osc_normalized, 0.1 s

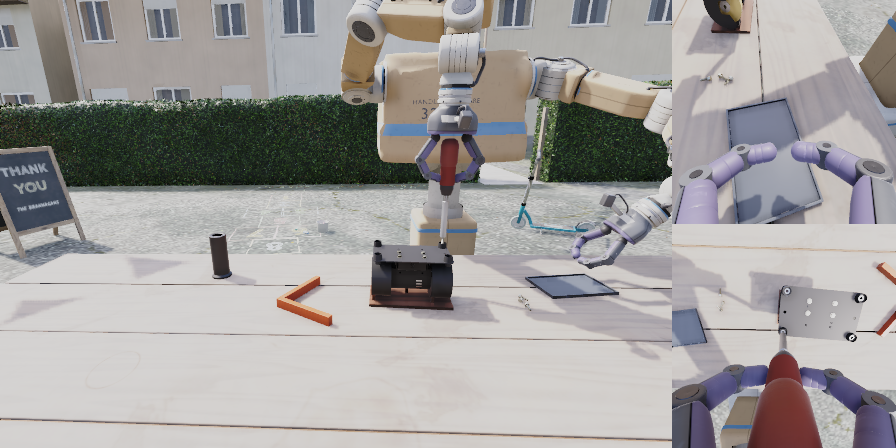R 438 -95 239, -2 -2 -100, -1 -100 2, 23, tips 0 -20 130, 0 19 130. L 392 206 56, -13 -70 -70, -99 9 9, 12, tips 0 14 130, 0 -14 130. Base. Camera 1156 -267 366, -96 -7 -28, -7 100 -2

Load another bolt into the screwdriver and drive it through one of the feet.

[0.004, 0.002, -0.009, 0.000, 0.000, 0.000, 0.87, 0.000, 0.000, 0.000, 0.000, 0.000, 0.000, 0.000, 0.000, 0.000, 0.000, 0.000, 0.000, 0.80, 0.000, 0.000, 0.000, 0.000, 0.000, 0.000, 0.000, 0.000, 0.000]
